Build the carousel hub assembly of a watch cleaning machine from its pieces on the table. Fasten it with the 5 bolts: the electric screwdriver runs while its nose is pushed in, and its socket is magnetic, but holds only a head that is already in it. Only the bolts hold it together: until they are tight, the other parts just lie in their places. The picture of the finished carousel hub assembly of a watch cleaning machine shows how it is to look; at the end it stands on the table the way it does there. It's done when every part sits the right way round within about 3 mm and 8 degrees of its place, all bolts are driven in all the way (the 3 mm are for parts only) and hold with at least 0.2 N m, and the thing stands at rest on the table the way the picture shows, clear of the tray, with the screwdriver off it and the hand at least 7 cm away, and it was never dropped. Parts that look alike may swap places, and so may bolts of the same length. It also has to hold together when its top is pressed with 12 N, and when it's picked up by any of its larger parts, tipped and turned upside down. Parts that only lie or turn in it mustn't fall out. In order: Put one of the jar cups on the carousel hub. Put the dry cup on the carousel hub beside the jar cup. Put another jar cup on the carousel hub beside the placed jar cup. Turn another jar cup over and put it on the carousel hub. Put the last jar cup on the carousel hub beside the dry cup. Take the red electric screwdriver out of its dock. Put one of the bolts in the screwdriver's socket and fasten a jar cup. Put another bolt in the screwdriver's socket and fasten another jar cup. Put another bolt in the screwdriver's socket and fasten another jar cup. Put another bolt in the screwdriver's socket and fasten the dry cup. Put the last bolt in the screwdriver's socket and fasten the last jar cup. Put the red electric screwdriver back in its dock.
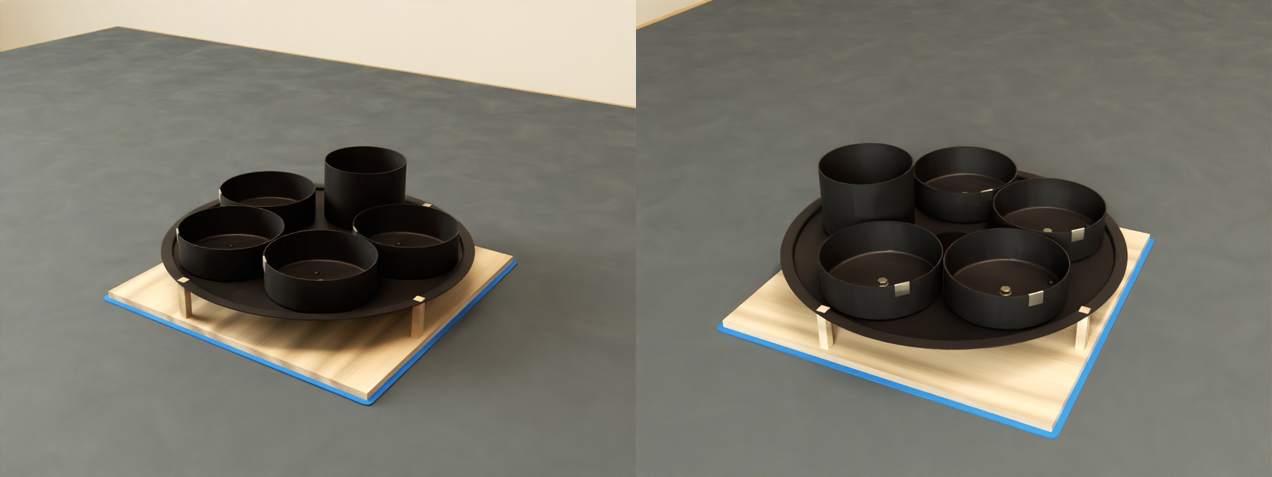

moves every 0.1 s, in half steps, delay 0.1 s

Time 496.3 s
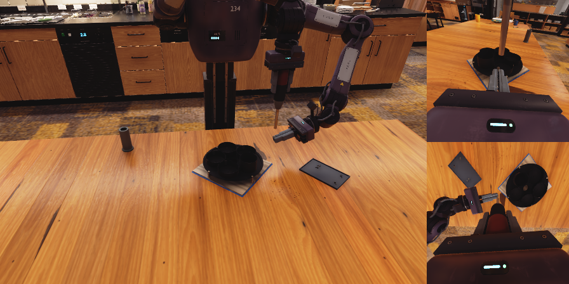C534 R556593462500600500402500480038e484507481 L556640461407527474473500596001e638559530

R498522500
R496520503
R496516503
R496508503
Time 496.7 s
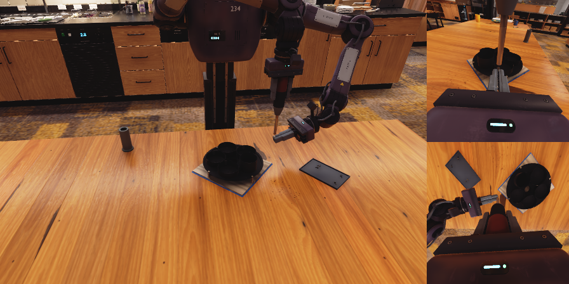C534 R556599461500600500402500480038e485510479 L556640461407527474473500596001e638559530

R498502502500496500500
R498498502500484500500
R496496503500468500500
R497496505500450500500
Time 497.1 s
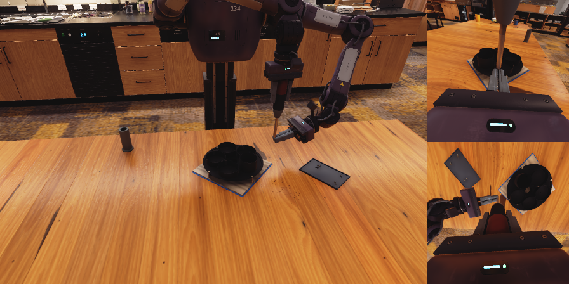C534 R556601461499600500403500475038e485511479 L556640461407527474473500596001e638559530

R497498505500436500500
R499498504500432500500
R499496504500432500500e505496509
R498494502500432500500 Le499500492
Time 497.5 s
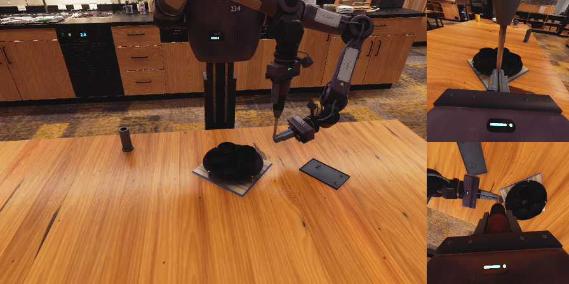C534 R556601462499600500424499435038e486508482 L556640461407527474473500596001e638559530

R496494503502432500500e502502502
R496494503502432500500 L498498502
R495496505500432500500e502504498
R497496505500432500500
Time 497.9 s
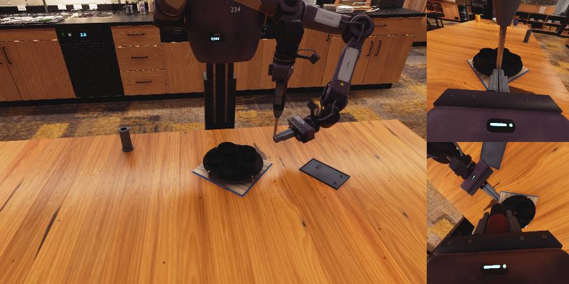C534 R556601462500600500467500406038e486507482 L556640461407527474473500596001e638559530

R497496505502436500500e504504499
R496496503500450500500
R496496503500468500500e504506499
R496496503502484500500
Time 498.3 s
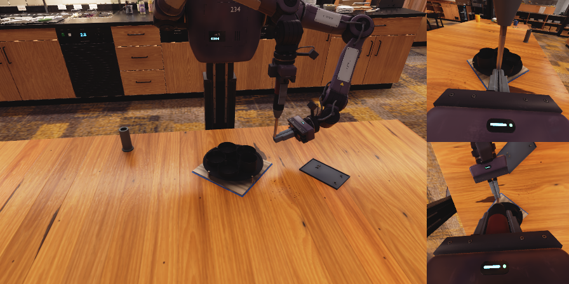C534 R556601462500600499513499401038e486507482 L556640462407527474473500596001e638559530

hold
hold
hold
hold
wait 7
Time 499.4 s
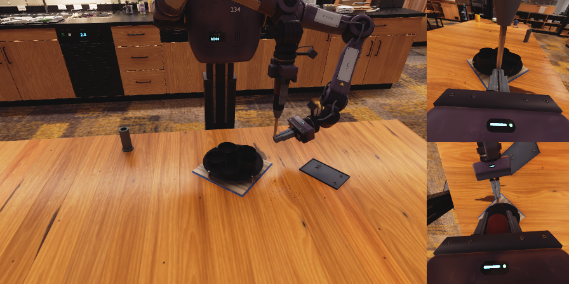C534 R556601462500600500520500402038e485508482 L556640462407527474473500596001e638559530

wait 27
R499496504500506500500
R497496505500518500500
R496496503502534500500
R496498503502552500500
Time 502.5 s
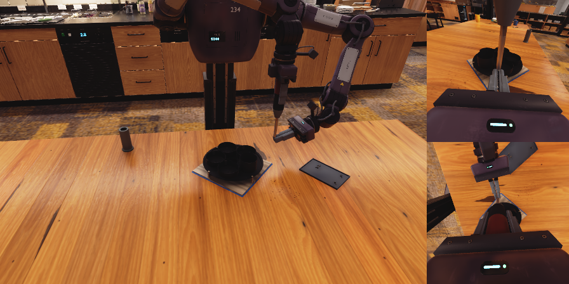C534 R556601462500600499510499401038e485508481 L556640462407527474473500596001e638559530

R498498502502564500500
R498498502502568500500
R498498502500568500500
R496498503500568500500e503514495
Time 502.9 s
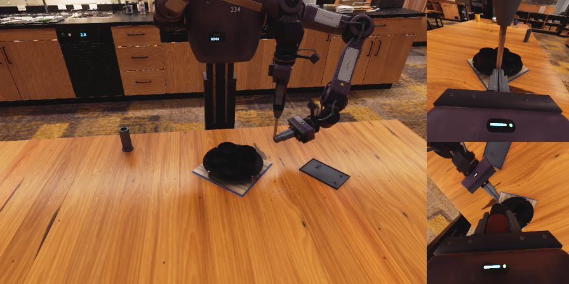C534 R556601462500600500462500407038e485512479 L556640461407527474473500596001e638559530

R496498503500568500500e504504499
R496498503500568500500e504500501
R496498503500568500500e507500503
R496500501500568500500
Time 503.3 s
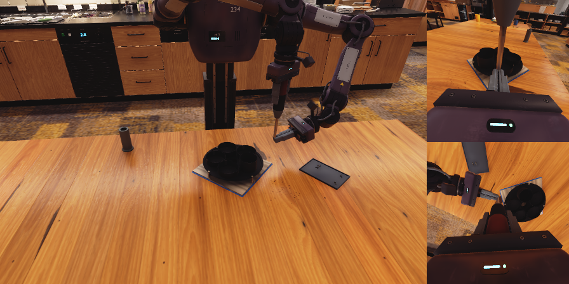C534 R556602462500600500421500439038e485513478 L556640462407527474473500596001e638559530

R496498501500562500500e506504501
R496498501500548500500e507496505
R496498503500532500500
R496498503500516500500
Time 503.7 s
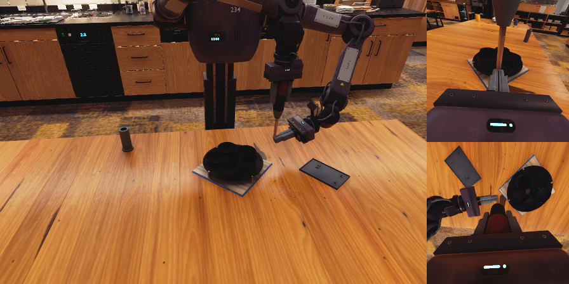C534 R556602461500600501403500476038e485513478 L556640461407527474473500596001e638559530

L498496502498500502500
R498498502
hold
hold
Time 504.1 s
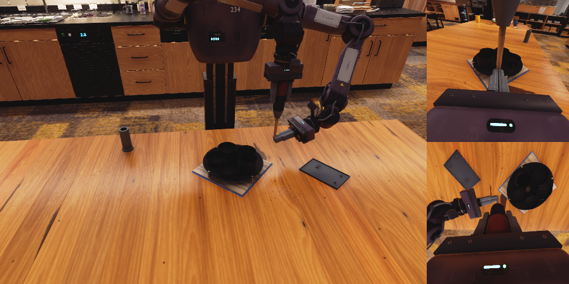C534 R556602461500600501402500480038e485514478 L556640461407526474473500596001e638559530

hold
hold
hold
hold
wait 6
